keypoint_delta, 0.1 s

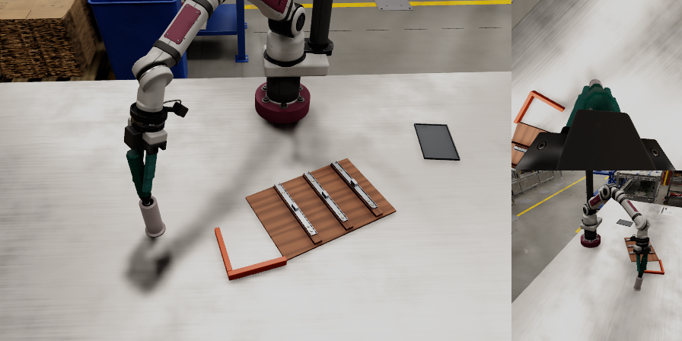R -241 664 612, -22 95 -21, -69 0 73, 27. Camera 1591, 0 72 70, 100 0 0

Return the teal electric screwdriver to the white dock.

R500507501480500520518500480
